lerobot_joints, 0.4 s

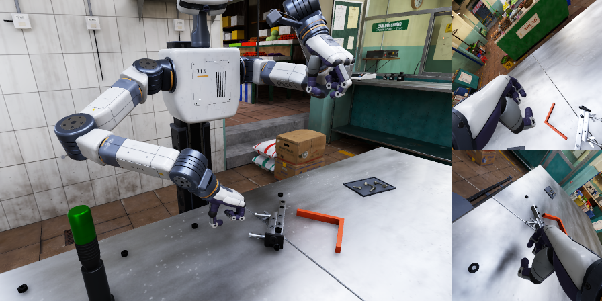R joints 57 49 -72 92 100 -60 -60, 509 -174 33, 1 0 -100, 0 100 0, 14, tips 17 26 106, 17 68 108, 6 44 74, -10 40 66, -21 39 59. L joints 84 8 -50 81 41 -106 50, 637 15 370, 0 0 -100, -100 0 0, 14, tips 17 -26 107, 17 -68 108, 6 -43 74, -10 -40 66, -21 -39 59. Torso joints 659. Camera 1041 -486 474, -81 48 -35, 51 86 -2
{"right_j1.pos": 57.0, "right_j2.pos": 49.4, "right_j3.pos": -72.5, "right_j4.pos": 92.1, "right_j5.pos": 100.3, "right_j6.pos": -60.4, "right_j7.pos": -59.9, "right_grip.pos": 15, "right_thumb_x.pos": 17.0, "right_thumb_y.pos": 26.4, "right_thumb_z.pos": 106.4, "right_index_x.pos": 17.5, "right_index_y.pos": 67.7, "right_index_z.pos": 107.5, "right_middle_x.pos": 6.3, "right_middle_y.pos": 43.6, "right_middle_z.pos": 74.3, "right_ring_x.pos": -9.6, "right_ring_y.pos": 40.3, "right_ring_z.pos": 65.7, "right_little_x.pos": -21.1, "right_little_y.pos": 39.3, "right_little_z.pos": 59.3, "left_j1.pos": 84.1, "left_j2.pos": 8.2, "left_j3.pos": -50.5, "left_j4.pos": 80.9, "left_j5.pos": 40.8, "left_j6.pos": -106.2, "left_j7.pos": 49.6, "left_grip.pos": 15, "left_thumb_x.pos": 16.9, "left_thumb_y.pos": -26.0, "left_thumb_z.pos": 106.6, "left_index_x.pos": 17.1, "left_index_y.pos": -67.6, "left_index_z.pos": 108.2, "left_middle_x.pos": 6.0, "left_middle_y.pos": -43.3, "left_middle_z.pos": 73.9, "left_ring_x.pos": -9.9, "left_ring_y.pos": -39.9, "left_ring_z.pos": 65.8, "left_little_x.pos": -21.4, "left_little_y.pos": -39.2, "left_little_z.pos": 59.5, "t1.pos": 658.8}

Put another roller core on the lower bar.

{"right_j1.pos": 55.9, "right_j2.pos": 54.1, "right_j3.pos": -73.8, "right_j4.pos": 94.6, "right_j5.pos": 103.5, "right_j6.pos": -60.5, "right_j7.pos": -66.1, "right_grip.pos": 14, "right_thumb_x.pos": 17.0, "right_thumb_y.pos": 26.4, "right_thumb_z.pos": 106.4, "right_index_x.pos": 17.5, "right_index_y.pos": 67.7, "right_index_z.pos": 107.5, "right_middle_x.pos": 6.3, "right_middle_y.pos": 43.6, "right_middle_z.pos": 74.4, "right_ring_x.pos": -9.6, "right_ring_y.pos": 40.2, "right_ring_z.pos": 65.8, "right_little_x.pos": -20.9, "right_little_y.pos": 39.2, "right_little_z.pos": 59.3, "left_j1.pos": 84.3, "left_j2.pos": 8.2, "left_j3.pos": -50.4, "left_j4.pos": 80.7, "left_j5.pos": 40.9, "left_j6.pos": -106.2, "left_j7.pos": 49.5, "left_grip.pos": 15, "left_thumb_x.pos": 16.8, "left_thumb_y.pos": -25.8, "left_thumb_z.pos": 106.7, "left_index_x.pos": 16.9, "left_index_y.pos": -67.6, "left_index_z.pos": 108.1, "left_middle_x.pos": 5.9, "left_middle_y.pos": -42.9, "left_middle_z.pos": 73.6, "left_ring_x.pos": -9.9, "left_ring_y.pos": -39.9, "left_ring_z.pos": 65.8, "left_little_x.pos": -21.2, "left_little_y.pos": -39.2, "left_little_z.pos": 59.6, "t1.pos": 657.7}
